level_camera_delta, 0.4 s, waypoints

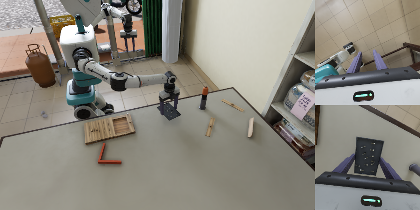R 61 921 989, 0 100 0, 85 0 53, 96. L -236 769 1562, 1 100 0, 100 -1 -2, 43. Base. Camera 1761, -1 66 75, 100 2 0

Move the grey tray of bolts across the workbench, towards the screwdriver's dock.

R503518495500538500490 L499500500500500500500 B500500500
